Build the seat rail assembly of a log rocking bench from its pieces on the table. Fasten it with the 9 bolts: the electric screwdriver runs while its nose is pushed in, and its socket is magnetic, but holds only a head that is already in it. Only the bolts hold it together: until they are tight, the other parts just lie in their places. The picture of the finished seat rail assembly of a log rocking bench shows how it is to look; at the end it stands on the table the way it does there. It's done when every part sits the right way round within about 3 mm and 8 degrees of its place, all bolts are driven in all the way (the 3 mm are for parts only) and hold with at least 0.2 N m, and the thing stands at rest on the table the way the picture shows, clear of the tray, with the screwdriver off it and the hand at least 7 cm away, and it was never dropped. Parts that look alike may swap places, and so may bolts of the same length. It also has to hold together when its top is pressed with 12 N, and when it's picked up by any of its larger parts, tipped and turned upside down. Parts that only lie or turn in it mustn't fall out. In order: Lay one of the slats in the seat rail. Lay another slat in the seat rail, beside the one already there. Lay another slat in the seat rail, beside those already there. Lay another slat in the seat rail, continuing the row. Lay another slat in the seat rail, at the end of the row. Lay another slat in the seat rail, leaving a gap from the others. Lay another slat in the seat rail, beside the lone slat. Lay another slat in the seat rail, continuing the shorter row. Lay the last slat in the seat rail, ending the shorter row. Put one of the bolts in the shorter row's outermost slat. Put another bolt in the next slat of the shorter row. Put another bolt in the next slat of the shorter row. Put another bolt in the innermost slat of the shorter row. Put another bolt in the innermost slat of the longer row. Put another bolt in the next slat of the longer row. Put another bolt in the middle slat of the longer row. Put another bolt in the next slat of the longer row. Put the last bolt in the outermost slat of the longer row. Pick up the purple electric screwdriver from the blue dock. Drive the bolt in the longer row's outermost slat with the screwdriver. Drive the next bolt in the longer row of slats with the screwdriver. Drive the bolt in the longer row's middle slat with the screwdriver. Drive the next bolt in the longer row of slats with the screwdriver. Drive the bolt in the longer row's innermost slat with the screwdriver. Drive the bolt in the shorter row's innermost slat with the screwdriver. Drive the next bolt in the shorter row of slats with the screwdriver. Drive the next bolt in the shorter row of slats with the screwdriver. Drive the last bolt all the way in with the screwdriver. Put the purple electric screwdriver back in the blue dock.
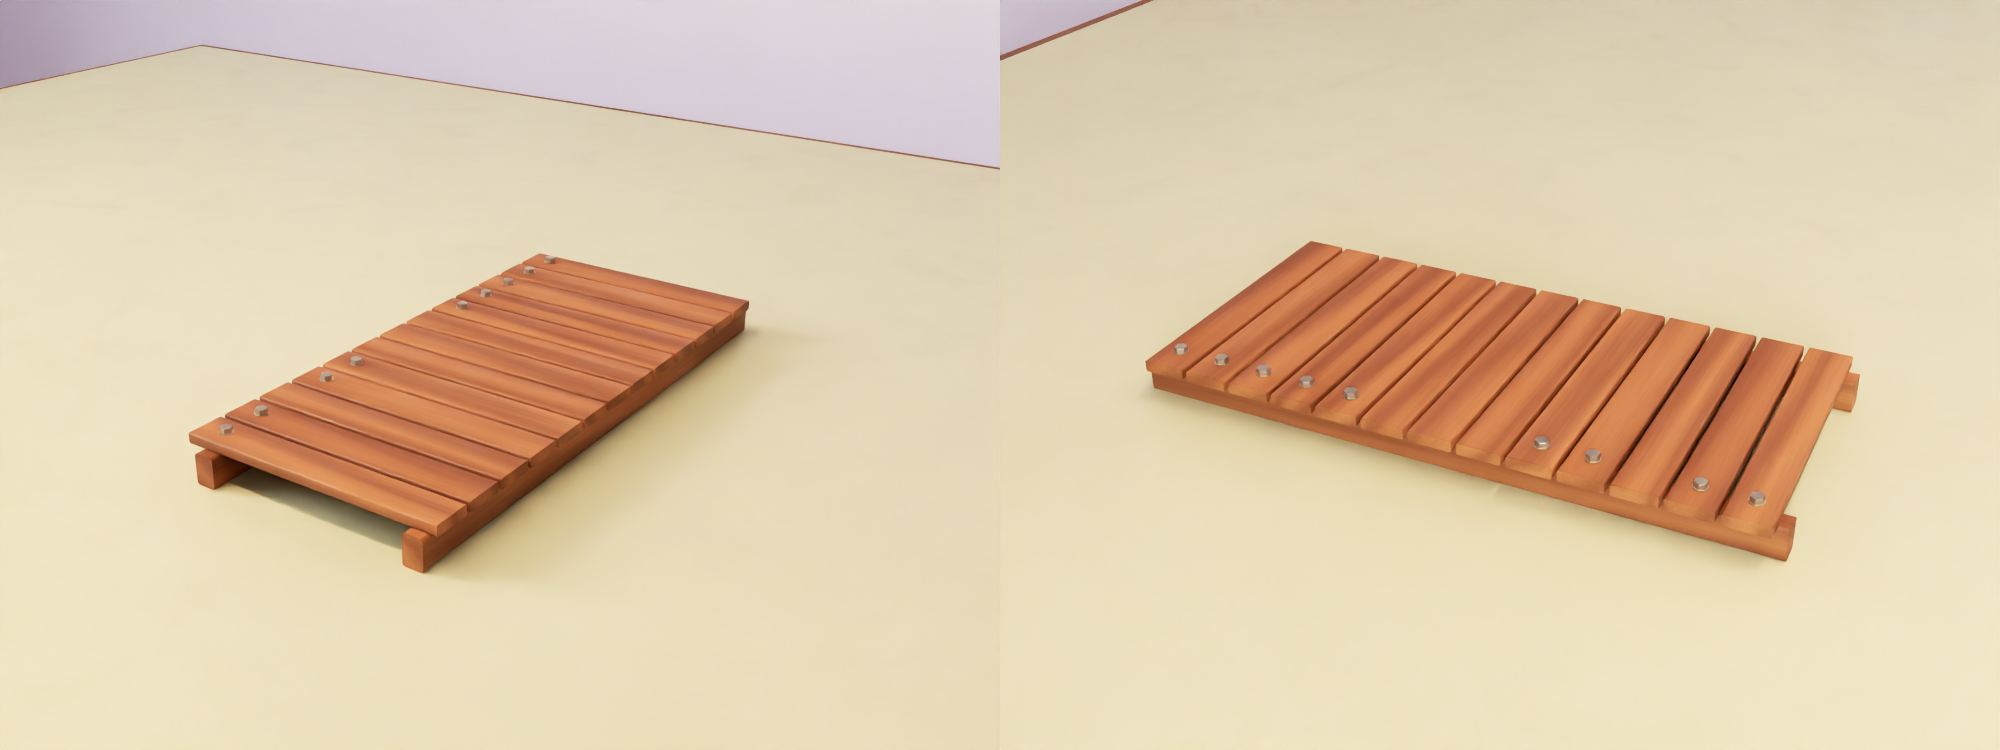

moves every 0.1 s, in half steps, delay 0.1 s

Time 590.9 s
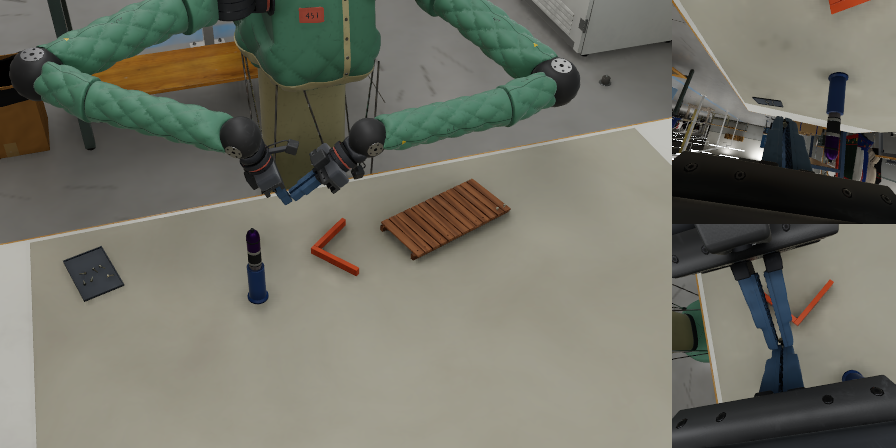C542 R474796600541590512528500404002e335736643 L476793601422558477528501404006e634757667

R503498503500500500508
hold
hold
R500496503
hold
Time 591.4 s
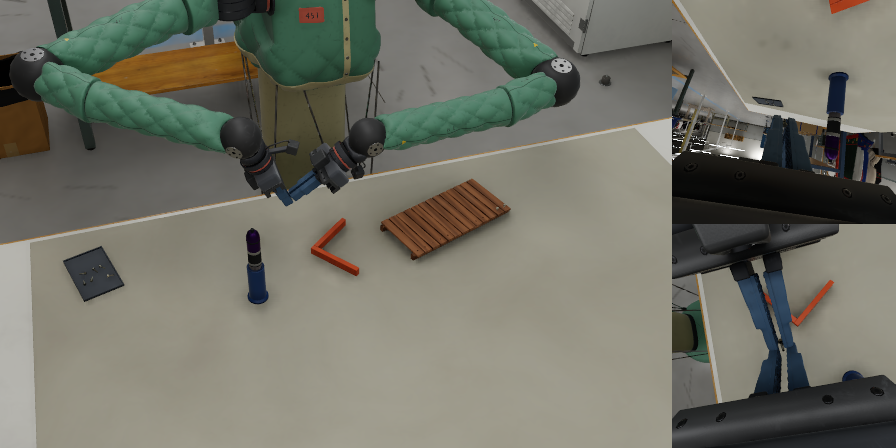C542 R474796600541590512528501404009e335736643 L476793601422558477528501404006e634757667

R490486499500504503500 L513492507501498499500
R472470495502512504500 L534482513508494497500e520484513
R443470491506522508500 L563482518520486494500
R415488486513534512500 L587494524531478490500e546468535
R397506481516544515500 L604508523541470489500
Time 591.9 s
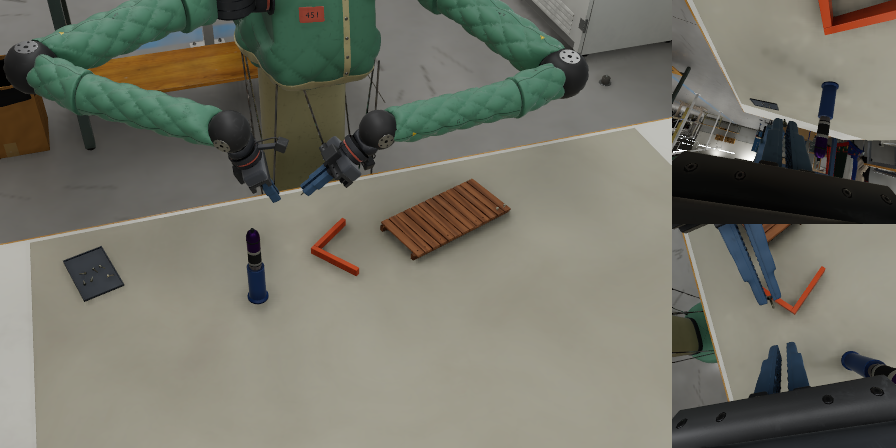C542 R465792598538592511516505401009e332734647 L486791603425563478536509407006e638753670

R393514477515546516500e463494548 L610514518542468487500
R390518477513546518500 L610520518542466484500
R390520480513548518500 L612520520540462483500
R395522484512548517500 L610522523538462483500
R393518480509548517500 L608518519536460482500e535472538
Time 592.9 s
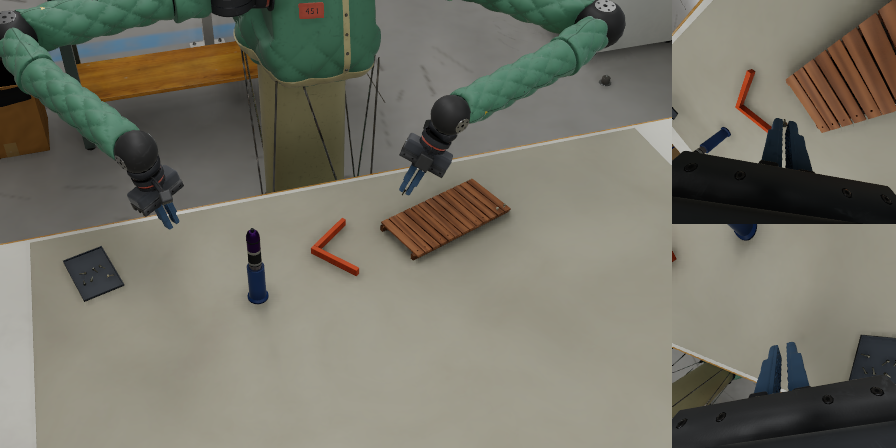C542 R406803587519598506430518431009e312732676 L544801614460591488590536474006e664735697

R394516475503550514500 L610516520525454479500
R396516479503550514500 L610516520520454478500
R393520485503550514500 L613524523519452477500
R398520484500548514500 L608522522518452478500
R399534482499550513500 L608530522515452478500e512494525
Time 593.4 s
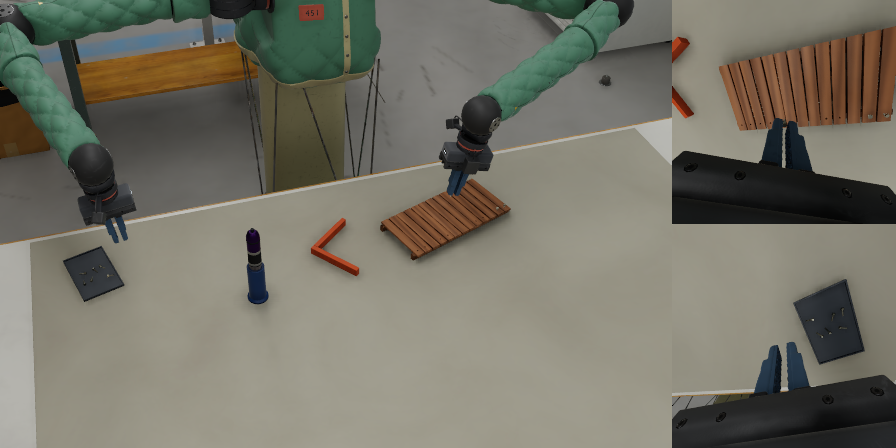C542 R377808581509600503405509471009e308732686 L574806619483598495596518522006e671730710

R417552483499546513500e500508497 L593542518512454478500
R443566488498542511500 L570556513509460478500e498508496
R469570493497530509500 L544560508507470484500
R486552498499516504500 L523546502503484491500
R497532503 L509532503
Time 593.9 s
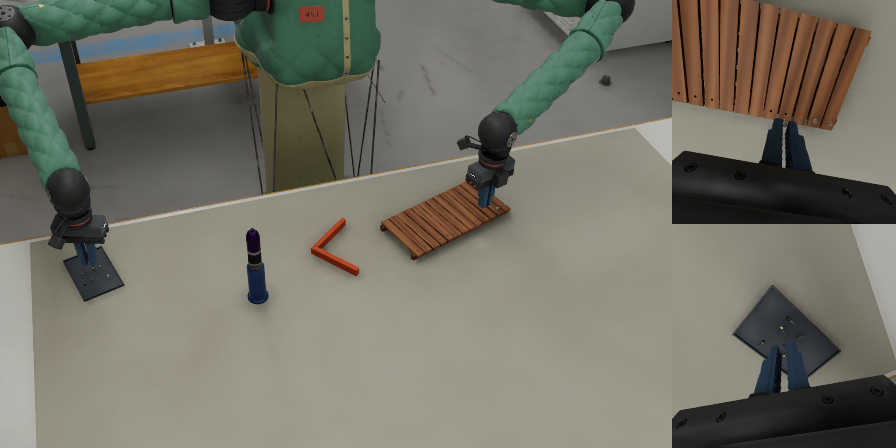C542 R360825577500600501400500507009e307734688 L593819622500600501583500555006e673731714

L502514504
R503498503
hold
hold
hold
L501498501
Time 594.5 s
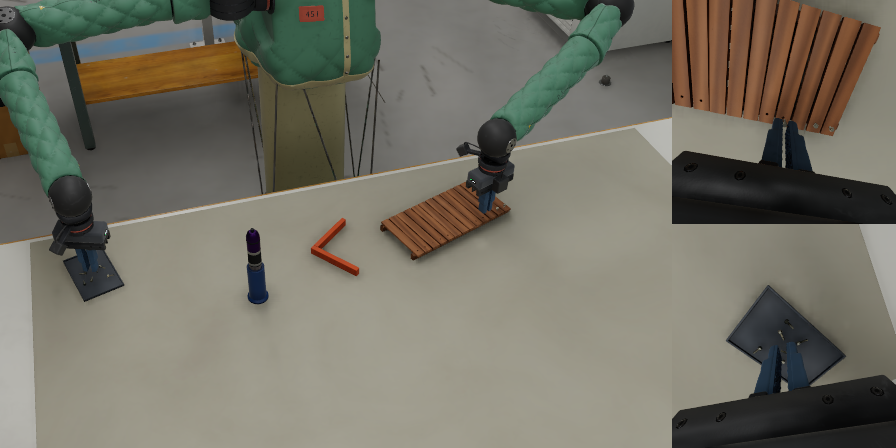C542 R360828578500600501400500508009e307735687 L593823622501600501583499556006e673733714

hold
hold
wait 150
R500498503
R500510500 L501504501
R501522499 L500510500
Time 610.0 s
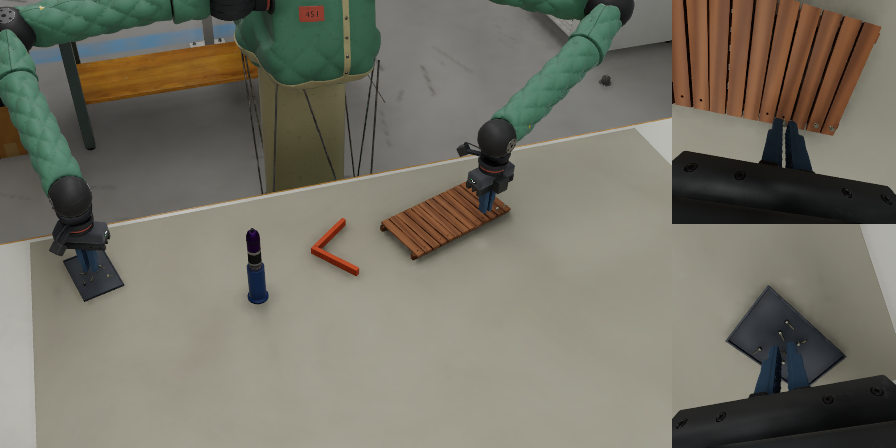C542 R360828577500600501400500507009e307735687 L593823622500600501583499556006e673733714

R501524499 L500512500
R501518501 L500508500
R503510503e508498483 L501506501
R503504503
hold
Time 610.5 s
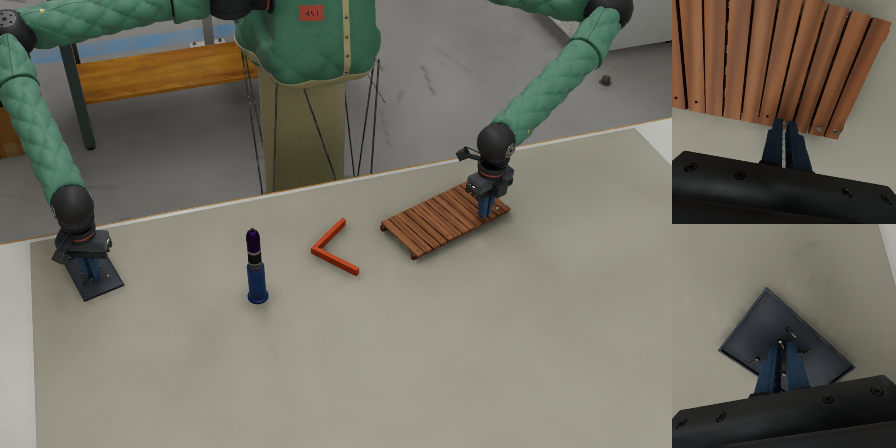C542 R361834577500600501400500507009e308735685 L593826622501600501583499556006e672734713

hold
L500498500
hold
hold
hold
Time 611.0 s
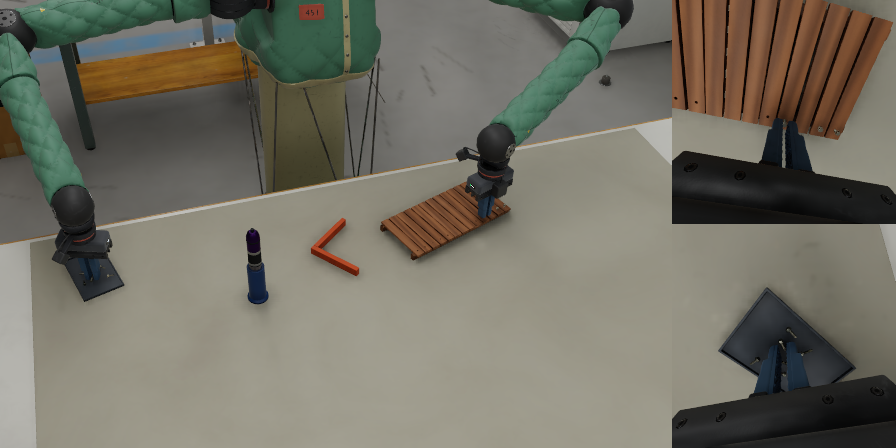C542 R361834577500600501400500507009e308735684 L593826622501600501583499556006e672733713

hold
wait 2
L503498503
L503500503
hold
L501500501
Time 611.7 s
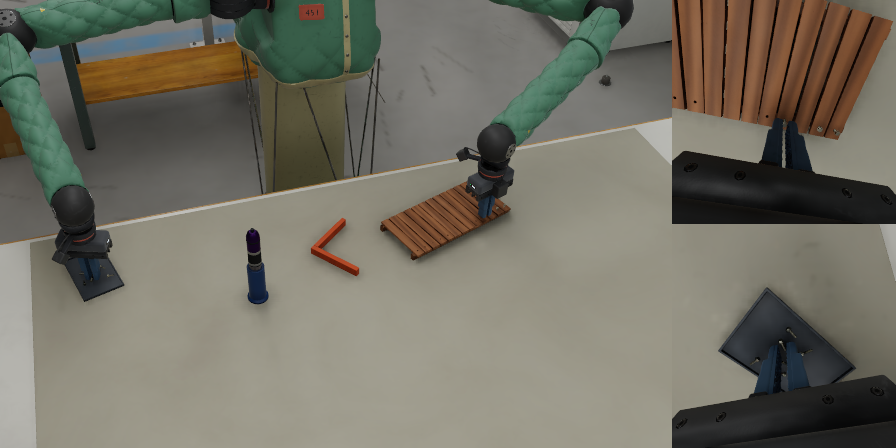C542 R361834577500600501400500507009e308735684 L593826622500600501583499556006e672734713

L503500503
L503502503
hold
L501500501
L500502500
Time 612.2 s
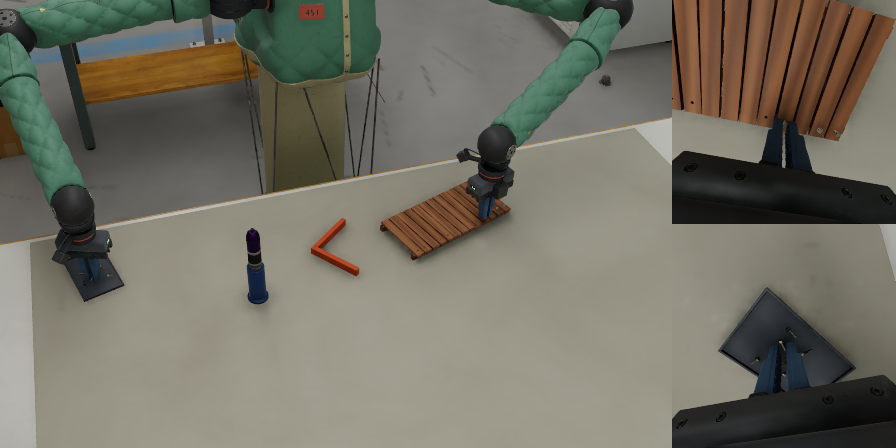C542 R361834577500600501400500507009e308735684 L594827622500600501583499556006e672734713

hold
L501500501
hold
hold
L500498503
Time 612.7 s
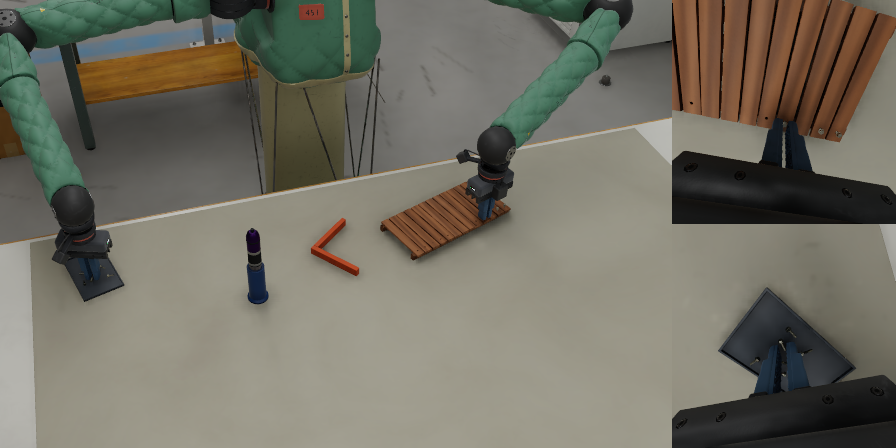C542 R361834577500600501400500507009e308735684 L593828622500600501583499556006e672734713

hold
hold
hold
L501500501
hold
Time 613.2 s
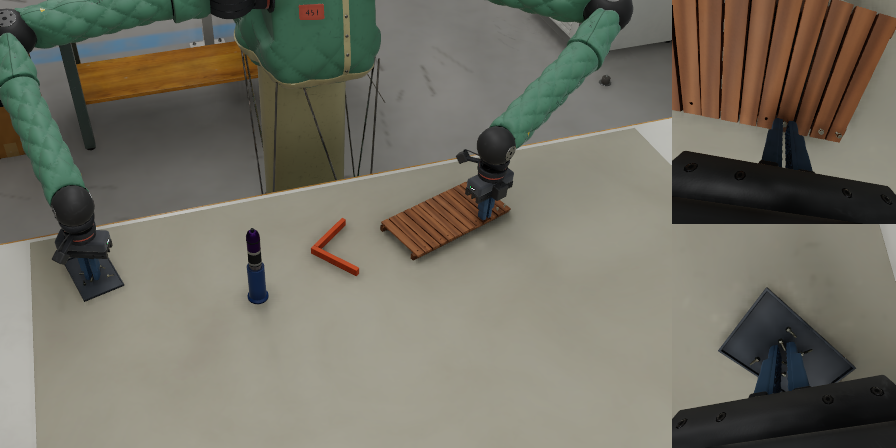C542 R361834577500600501400500507009e308735684 L593828622501600501583499556006e672734713

hold
hold
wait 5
R500498503499500501491 L501500501500500500515
L501500501500500500504
hold
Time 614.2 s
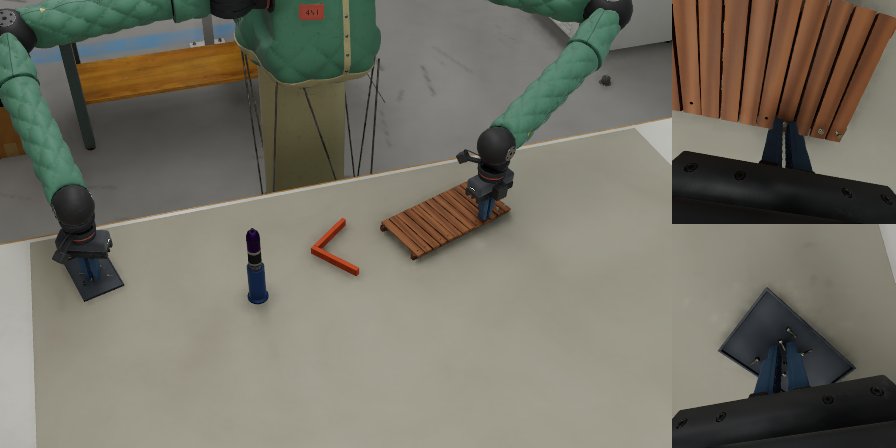C542 R361834577500600500400500507006e308735684 L593828621501600501583499556006e672734713

hold
L500496503
hold
hold
hold
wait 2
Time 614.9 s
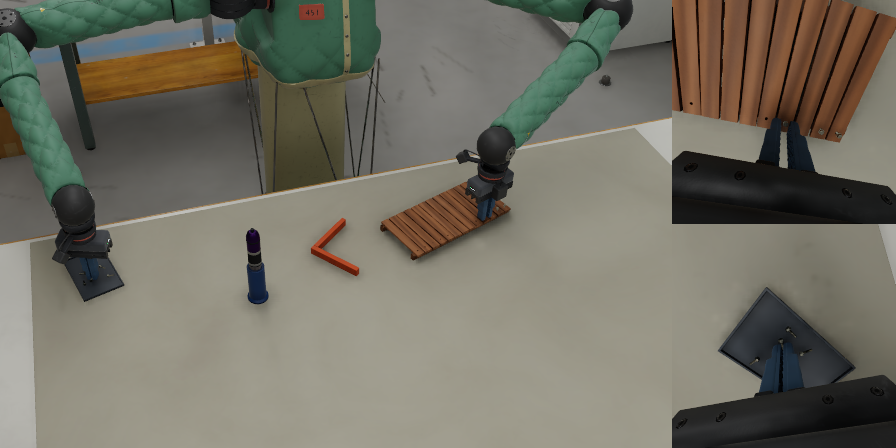C542 R361834577500600500400500507002e308735684 L593828622501600501583499556010e672734713

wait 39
R501484501501498499500 L501486501499502501500
R503458503500492497500 L501462501497508503500
R511428502500480494500 L493434502495518509504
R527408506501464493500 L477414501493532516500e506476514
R550408511501454490500e503494494 L456414497492542520500
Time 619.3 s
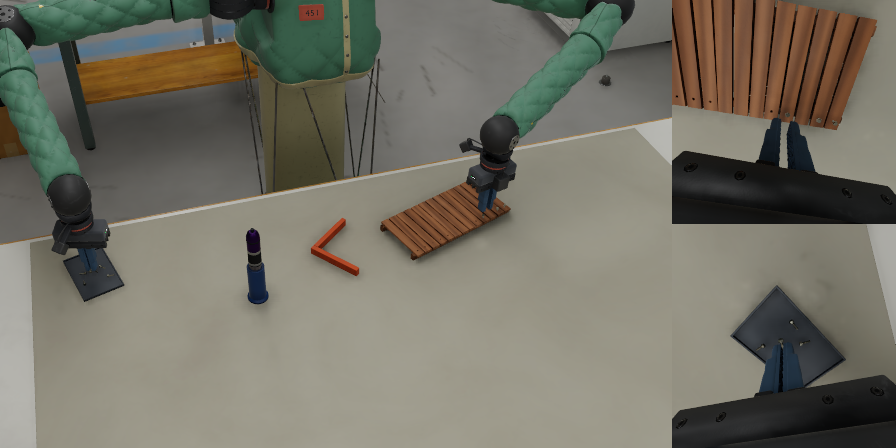C542 R362824577503600501400503497002e307734687 L592818621496600498588504547014e674732715

R577426514500452489500 L430428487489544520500e491486478
R593454518501452487500e512514473 L409450483487544520500
R605464516500452486500 L400456478484544520500e479500453
R608482522498452487500 L400476484484544520500
R611476522495452487500 L396472482481544520500
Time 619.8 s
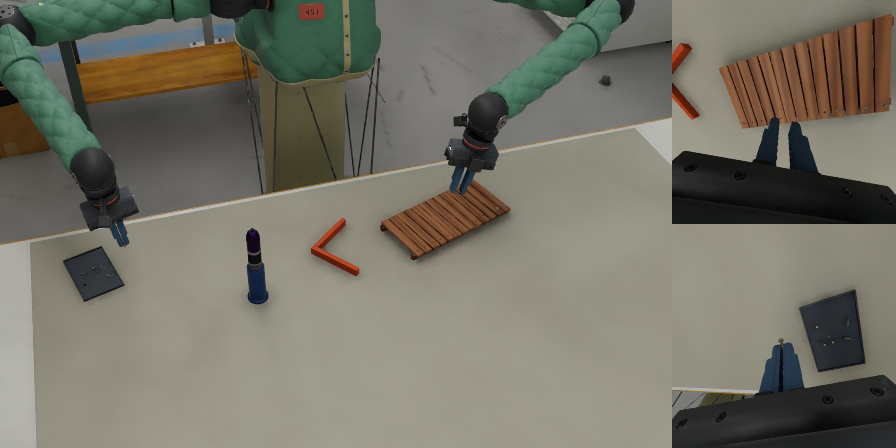C542 R385809581512599504412513454002e308733684 L571803617476597493597524507014e672730712

R611478525497452486500 L395480484479542519500e470522444
R610478523495452485500e525510450 L398480484478540518500
R611478522494452486500 L396478482475542518500
R613478523492452485500 L395474481472542518500
R611482525491454486500 L396478482472540518500
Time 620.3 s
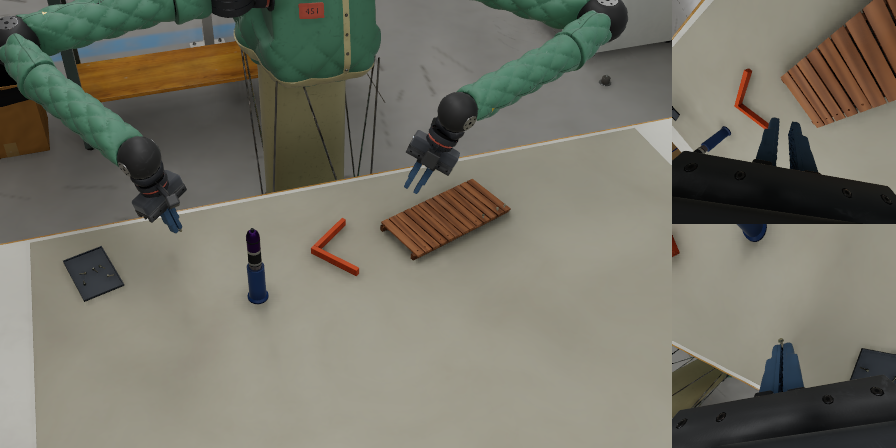C542 R414804586522597507444518419002e313734674 L542797612456589487585536463014e665733699

R608478525490454485500e532508445 L396474482471538517500e460534446
R604480526490454485500 L398478484469536515500
R607480523488454483500 L398478484467534515500e456534445
R607482520488454483500e543512436 L398480484467534515500
R610482520488454483500 L393474482464534515500
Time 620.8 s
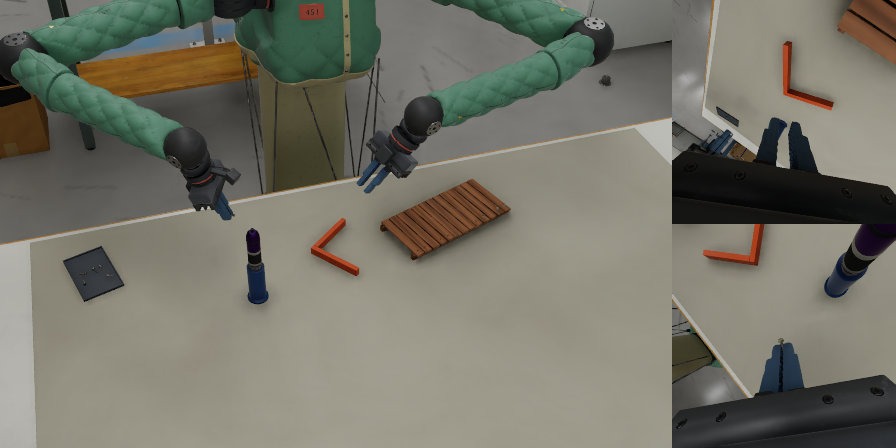C542 R444800592532594509487514402002e321737661 L514792606439577482561531427014e655741685

R601478518487458485500 L395474481464532515500
R597484519487460485500 L392482481461532515500e439546445
R578484516488468486500 L400490481462526514500
R560488515490476490500 L412500483465522511500
R536492512493486493500 L432512488473516508500
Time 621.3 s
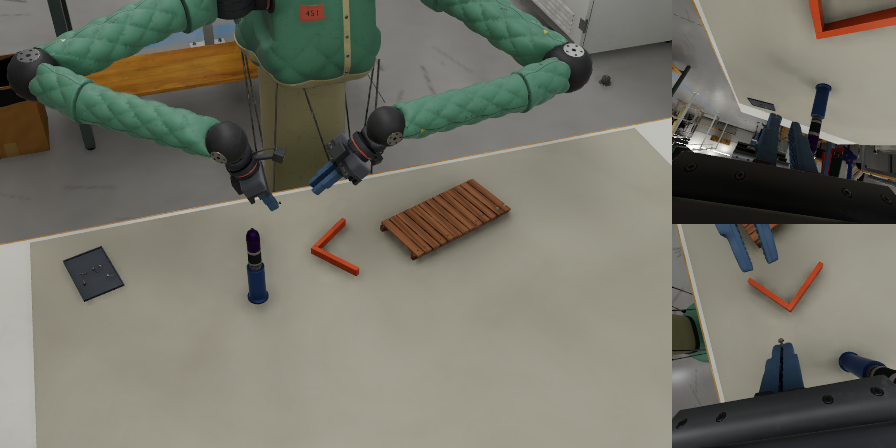C542 R468796596540591512523502403002e332739647 L486788600425562479534508406014e640750672

R519492506 L453518492485508505500
L473516497e473520483
R501496501500500500500 L492504500499500501500
L499498501
hold
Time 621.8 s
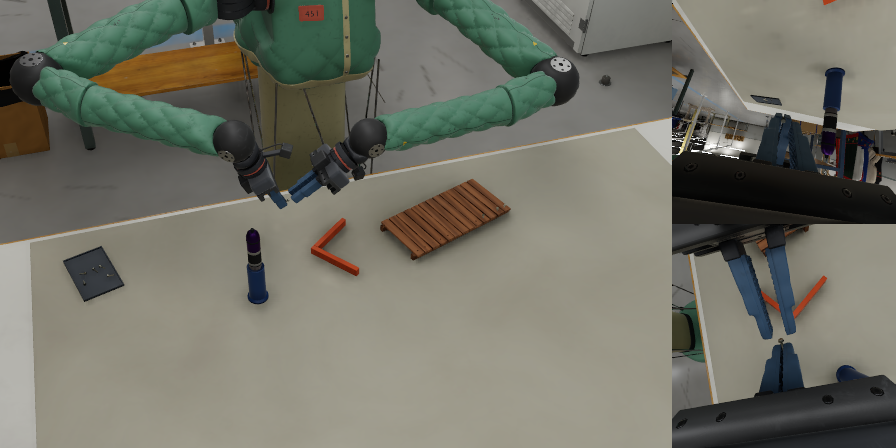C542 R471796597542590512527500404002e334740645 L476791598421558477528500404014e633756666

hold
hold
hold
R500496503
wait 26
L497498503
L490500502
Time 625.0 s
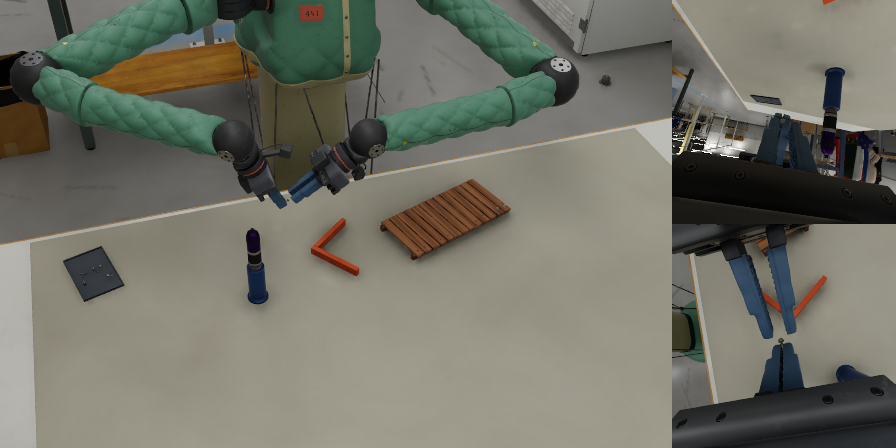C542 R471796597542590512527500404002e334740645 L476791598422558477528500404014e633756666

L486502500
L486502500
L490502502
hold
hold
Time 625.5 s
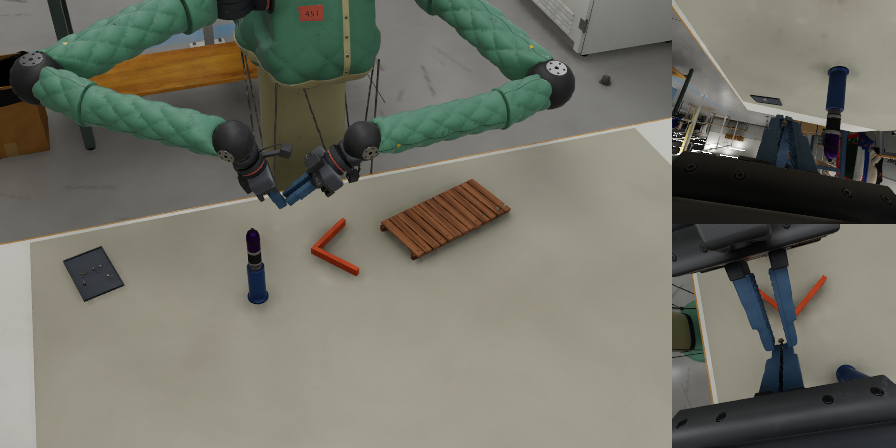C542 R471796597542590512527500404002e334740645 L473792597422558477528500404014e630757665

L503496503500500500486
hold
hold
hold
hold
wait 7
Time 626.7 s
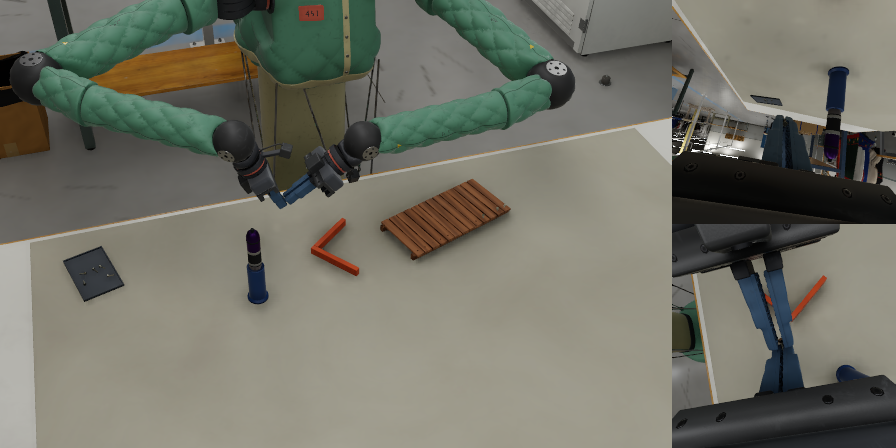C542 R471796597542590512527500404002e334740645 L473792598421558478528500404006e630757665

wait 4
R502498504500500500514
R502498504500500500508
hold
R500496503
R497492500 L504494504
R483478498502504504500 L523484511506496497500
R463468496504512507500 L549478515515490495500e527476517
